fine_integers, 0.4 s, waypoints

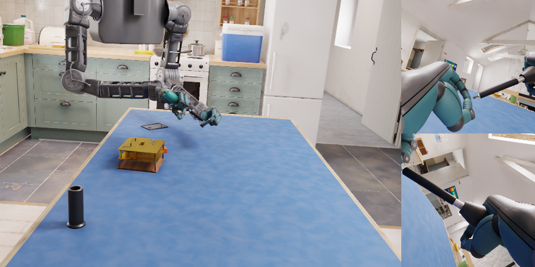R 571 -18 186, 76 -29 -58, 64 46 61, 0, tips 14 33 123, 19 39 121, 6 42 77, -10 38 74. L 527 127 123, 64 -67 -37, -73 -39 -56, 0, tips 18 -39 106, 19 -50 108, 6 -44 66, -10 -42 59. Base. Camera 1886 -814 567, -80 54 -28, 54 84 6
57065,-1791,18565,12533,18087,2716,0,1355,3303,12274,1889,3859,12085,614,4171,7667,-963,3804,7398,52735,12703,12300,18838,-16803,17087,0,1767,-3931,10598,1950,-5029,10796,648,-4449,6559,-1015,-4187,5886,0,0,0

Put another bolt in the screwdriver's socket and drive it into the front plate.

57038,-1782,18598,12566,18129,2687,0,3012,7017,10356,2489,1465,10388,645,4241,7194,-977,4034,6613,52698,12736,12293,18831,-16806,17083,0,1785,-4219,10471,1994,-4754,10640,644,-4385,6508,-1014,-4185,5894,-563,294,-367
